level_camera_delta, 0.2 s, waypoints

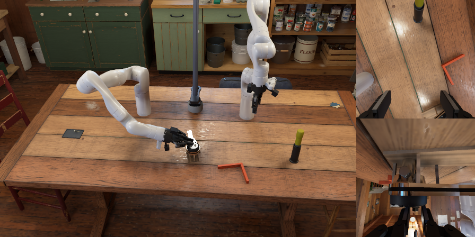R 11 1194 1371, 93 36 0, 0 1 100, 20. L 361 1009 1415, 0 100 0, -39 0 -92, 81. Camera 2060, -2 60 80, 100 4 0

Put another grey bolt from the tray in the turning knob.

R500500500500500500508
